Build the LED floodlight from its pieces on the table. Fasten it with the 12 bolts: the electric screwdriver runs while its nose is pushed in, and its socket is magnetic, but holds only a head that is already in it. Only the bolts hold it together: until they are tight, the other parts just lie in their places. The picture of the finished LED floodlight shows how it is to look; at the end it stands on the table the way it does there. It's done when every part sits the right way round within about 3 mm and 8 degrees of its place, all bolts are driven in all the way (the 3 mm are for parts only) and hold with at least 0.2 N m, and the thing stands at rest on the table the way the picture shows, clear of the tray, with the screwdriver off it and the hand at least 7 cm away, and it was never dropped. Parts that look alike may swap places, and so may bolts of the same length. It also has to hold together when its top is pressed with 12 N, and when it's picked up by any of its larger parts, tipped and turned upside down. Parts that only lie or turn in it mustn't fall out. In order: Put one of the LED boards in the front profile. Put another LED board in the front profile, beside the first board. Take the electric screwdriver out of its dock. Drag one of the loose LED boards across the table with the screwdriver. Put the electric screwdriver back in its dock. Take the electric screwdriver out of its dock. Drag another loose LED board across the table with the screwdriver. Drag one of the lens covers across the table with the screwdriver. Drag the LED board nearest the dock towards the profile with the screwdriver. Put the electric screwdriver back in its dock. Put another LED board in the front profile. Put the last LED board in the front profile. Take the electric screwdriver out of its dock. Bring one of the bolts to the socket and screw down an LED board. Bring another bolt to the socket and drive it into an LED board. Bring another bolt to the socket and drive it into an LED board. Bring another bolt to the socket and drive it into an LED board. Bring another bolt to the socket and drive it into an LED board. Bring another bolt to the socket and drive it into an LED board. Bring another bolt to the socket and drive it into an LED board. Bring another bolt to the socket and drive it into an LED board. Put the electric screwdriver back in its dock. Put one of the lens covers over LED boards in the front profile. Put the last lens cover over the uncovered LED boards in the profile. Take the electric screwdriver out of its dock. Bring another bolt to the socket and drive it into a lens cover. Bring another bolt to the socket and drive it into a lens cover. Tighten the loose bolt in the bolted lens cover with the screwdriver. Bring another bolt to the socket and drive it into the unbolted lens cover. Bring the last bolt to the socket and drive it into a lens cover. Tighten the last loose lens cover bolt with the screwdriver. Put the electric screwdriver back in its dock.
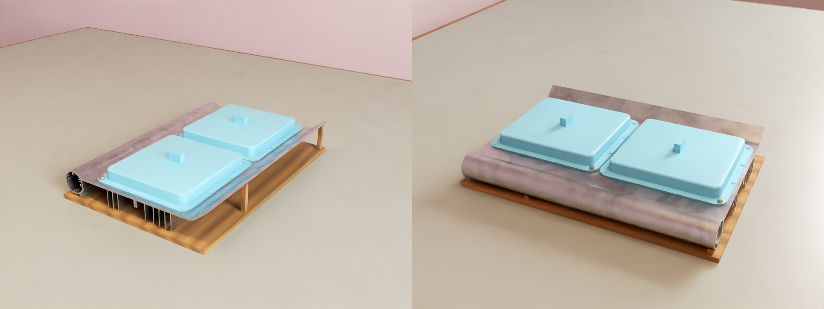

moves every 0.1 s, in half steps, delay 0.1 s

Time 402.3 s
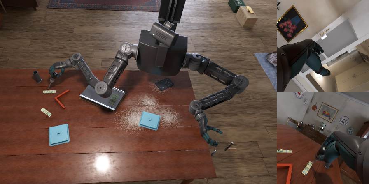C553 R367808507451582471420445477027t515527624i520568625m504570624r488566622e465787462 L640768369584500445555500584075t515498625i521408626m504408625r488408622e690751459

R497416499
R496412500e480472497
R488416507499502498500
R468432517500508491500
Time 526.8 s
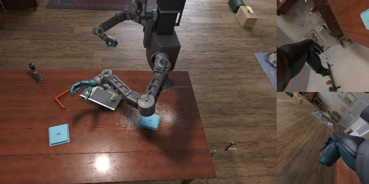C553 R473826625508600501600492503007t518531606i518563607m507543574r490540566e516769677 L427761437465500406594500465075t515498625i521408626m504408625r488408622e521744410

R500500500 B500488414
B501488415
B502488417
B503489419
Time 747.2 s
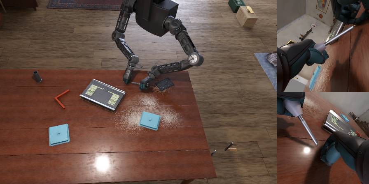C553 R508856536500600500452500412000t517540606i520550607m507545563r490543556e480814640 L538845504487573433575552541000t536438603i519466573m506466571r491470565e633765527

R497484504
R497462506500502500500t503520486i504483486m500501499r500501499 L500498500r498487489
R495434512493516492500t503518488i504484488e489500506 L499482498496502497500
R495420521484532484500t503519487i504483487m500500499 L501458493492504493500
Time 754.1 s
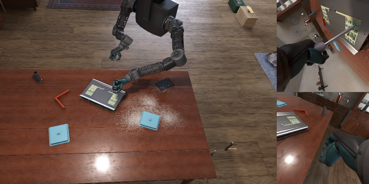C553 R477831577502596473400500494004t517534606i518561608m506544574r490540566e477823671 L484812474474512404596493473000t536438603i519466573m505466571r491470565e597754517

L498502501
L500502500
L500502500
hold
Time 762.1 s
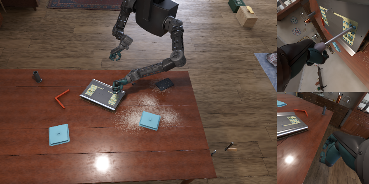C553 R477831577501596473400500494004t517534606i518561608m506544574r490540566e477823671 L484814474475513404596493474000t536438603i520466573m505466571r491470565e596756517

L502508504
Lm501489484
hold
hold
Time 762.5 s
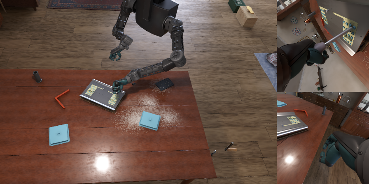C553 R477831577501596473400500494004t517534606i518561608m506544574r490540566e477823671 L484814474475513404596493474000t536438603i520466573m506466571r491470565e596756517

L501506502
hold
L502506504
hold
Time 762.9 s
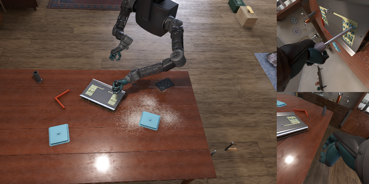C553 R477831577501596473400500494004t517534606i518561608m506544574r490540566e477823671 L484814473475513404596493474000t536438603i520466573m506466571r491470565e596756517

L502508504
Lm500489484
Li501490484
hold
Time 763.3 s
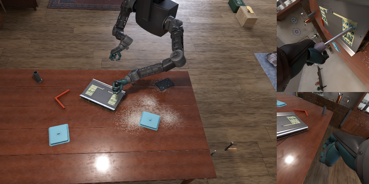C553 R477831577501596473400500494004t517534606i518561608m506544574r490540566e477823671 L484815474475513404596493474000t536438603i519466573m505466571r491470565e596756517

hold
hold
L502508504i502490484
hold
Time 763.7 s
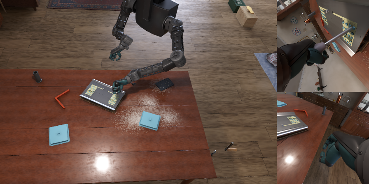C553 R477831577501596473400500494004t517534606i518561608m506544574r490540566e477823671 L484815474475513404596493474000t536438603i519466573m505466571r491470565e596756517

hold
L500506504
hold
L502508504
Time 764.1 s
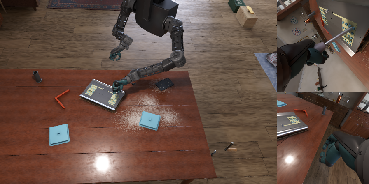C553 R477831577501596473400500494004t517534606i518561608m506544574r490540566e477823671 L484815474475513404596493474000t536438603i519466573m505466571r491470565e596757517

hold
Lr499486490
hold
hold
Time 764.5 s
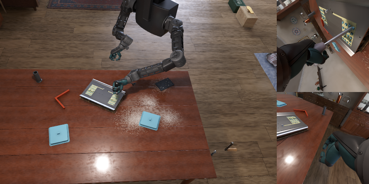C553 R477831577501596473400500494004t517534606i518561608m506544574r490540566e477823671 L484815474475513404596493474000t536438603i519466572m505467571r491470565e596757517

hold
Li503490485
hold
hold
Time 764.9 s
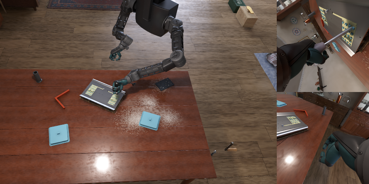C553 R477831577501596473400500494004t517534606i518561608m506544574r490540566e477823671 L484815474475513404596493474000t536438603i520466573m505466571r491470565e596757517

hold
hold
hold
Lm501488485
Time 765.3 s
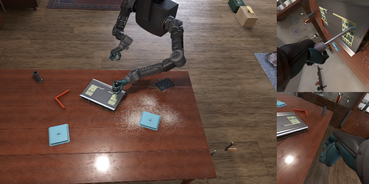C553 R477831577501596473400500494004t517534606i518561608m506544574r490540566e477823671 L484815474475513404596493474000t536438603i520466573m505466571r491470565e596757517

hold
Li502490484r499487489
hold
hold
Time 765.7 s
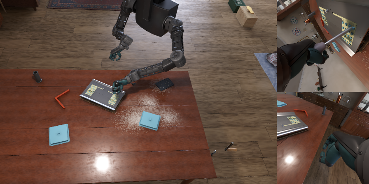C553 R477831577501596473400500494004t517534606i518561608m506544574r490540566e477823671 L484815474475513404596493474000t536438603i520466573m506466571r491470565e596757517

hold
Lm500489484
hold
hold
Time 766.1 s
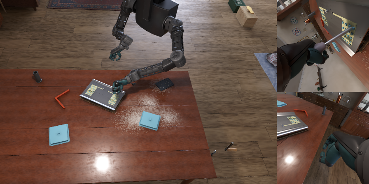C553 R477831577501596473400500494004t517534606i518561608m506544574r490540566e477823671 L484815474475513404596493473000t536438603i520466573m506466571r491470565e596757517

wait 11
Li501490484r498487489
hold
hold
hold
hold
hold
Li502490484r499487489
hold
hold
hold
hold
Li503491484
hold
hold
Lr500487489
hold
hold
hold
hold
hold
Li502491484r499487489
hold
hold
Lr498487489
L502508504498500501500t498497499
L502500504
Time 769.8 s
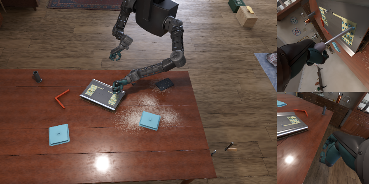C553 R477831577501596473400500494004t517534606i518561608m506544574r490540566e477823671 L484815474475513404596493473000t536438603i520466573m505466571r491470565e596757517

L502486504
L502472499501498502500
L503454494506496506500e512474498
L520444491513492511500
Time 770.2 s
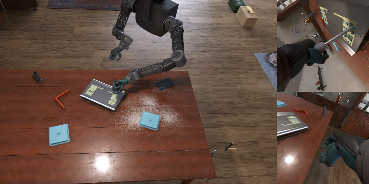C553 R477831577502596473400500494004t517534606i518561608m506544574r490540566e477823671 L484812474475513404596494474000t536438603i520466573m506466571r491470565e598754517

L543442491518486517500
L568466500526482522500
L586496512529480525500
L597518520529478525500e581510515
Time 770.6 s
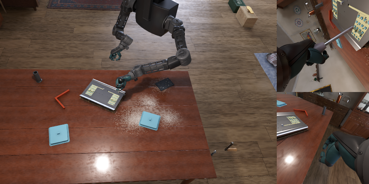C553 R477831577502596473400500494004t517534606i518561608m506544574r490540566e477822672 L496803473483525405598511485000t536438603i520466573m506466571r491470565e612753518

L597522525528478526500i501491483
L598524526529480528500
L600524530529480528500e581502531
L600528533528478526500
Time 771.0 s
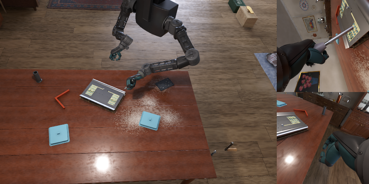C553 R477831577502596473400500494004t517534606i518561608m506544574r490540566e477823671 L517809479490542410595532505000t536438603i519466572m505466571r491470565e630755523

L594530535528478526500r499487489
L592534539529480525500i502490484m500489484
L591532542529480523500
L587532544527480524500
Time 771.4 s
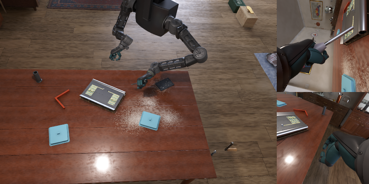C553 R477831577502596473400500494004t517534606i518561608m506544574r490540566e477823671 L538816488494559419585546527000t536438603i519466572m505466571r491470565e645754532

L584534546527480524500
L569530540524484519500
L550522530518488516500
L526512515510492510500
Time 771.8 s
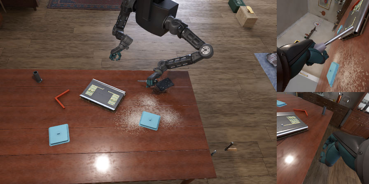C553 R477831577502596473400500494004t517534606i518561608m506544574r490540566e477823671 L553823496493570429573552544000t536438603i519466572m505466571r491470565e653752538

hold
L500500500
L500500500
Li503490484
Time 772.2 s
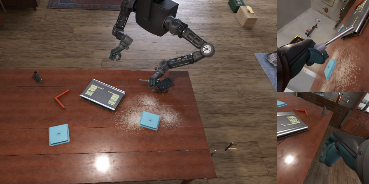C553 R477831577501596473400500494004t517534606i518561608m506544574r490540566e477823671 L557825498492573432569553549000t536438603i519466572m505466571r491470565e654752540

L500500500502500499500
hold
B500500502
B500500508
B500500516
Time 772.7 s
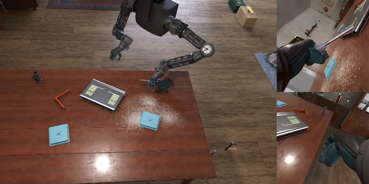C553 R478831577502596473400500493004t517534606i518561608m506544574r490540566e477823671 L557825498493573432569553549000t536438603i520466572m505466571r491470565e655752540

B501501526
B501501536
B501501545
B502501552
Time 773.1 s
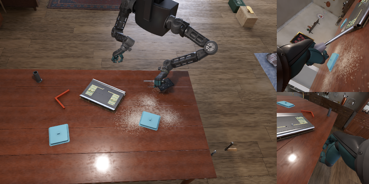C553 R485831568504596473401500483004t517534606i518561608m506544574r490540566e475823662 L573825499500573431563553556000t536438603i520466572m505466571r491470565e666752551

B502501559
Li502490484 B502502565
B502502571
B503501575
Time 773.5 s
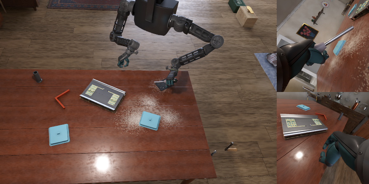C553 R502831555509596474407500464004t517534606i518561608m506544574r490540566e474823645 L601825503513573433552553567000t536438603i520466572m505466571r491470565e682752572

Lm501489484 B503501578
Lr500486489 B503502581
B503501582
B503501582
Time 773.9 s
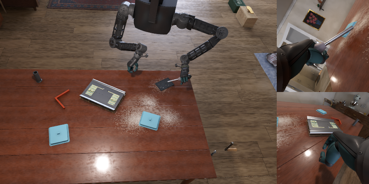C553 R525831543515596477418500443004t517534606i518561608m506544574r490540566e476823623 L634825516529573438534553578000t536438603i520466572m506466571r492470565e695752603

Lm500489484 B503501581
Lr498487489 B503500579
B503500575
B503501571
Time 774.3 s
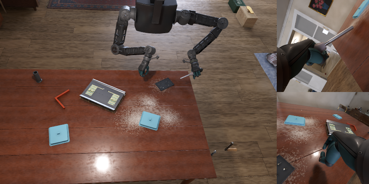C553 R549831537520596482433500425004t517534606i518561608m506544574r490540566e483823603 L661825537543573446515553584000t536438603i520466572m506466571r491470565e701752635

L500498500 B503500565
B502499559
B502500552
B501500544
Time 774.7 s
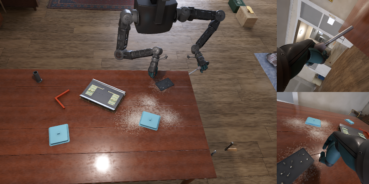C553 R568831536523596486448500415004t517534606i518561608m506544574r490540566e491823590 L678825556551573455499553585000t536438603i520466572m506466571r491470565e700752660

B501500536
B501500527
B501500518
Lm500489484
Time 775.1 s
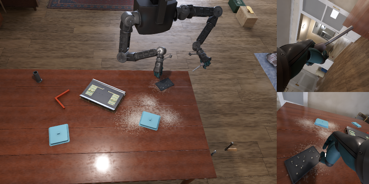C553 R578831537524596488456500410004t517534606i518561608m506544574r490540566e496823584 L685825566555573459492553584000t536438603i520466572m506466571r491470565e698752672

hold
hold
hold
hold
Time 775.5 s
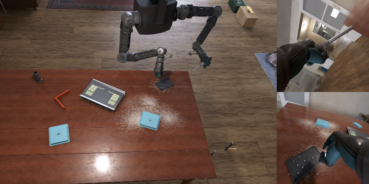C553 R578831537524596488456500410004t517534606i518561608m506544574r490540566e496823584 L685825567555573460492553584000t536438603i520466572m506466571r491470565e698752672

hold
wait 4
L500500500500500500500
hold
hold
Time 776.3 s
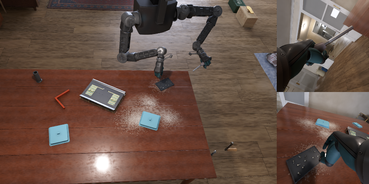C553 R578831537524596488456500410004t517534606i518561608m506544574r490540566e496823584 L685825567556573460492553584000t536438603i520466572m506466571r491470565e698752672

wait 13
Lr498487489
hold
hold
hold
Li501490485
hold
hold
R502486499 Lm500489484
R507468501
R533464511497492495500 Li502490484
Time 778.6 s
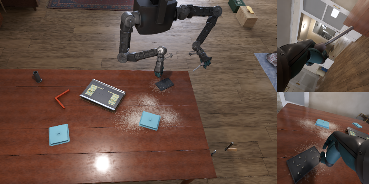C553 R578828537525596488456500410004t517534606i518561608m506544574r490540566e498822583 L685825567556573460492553584000t536437603i519466573m505466571r491470565e698752672

R565476524493482488500 Lr499487489
R577508538495478487500e520504507
R569542544499478489500
R524566523503490496500
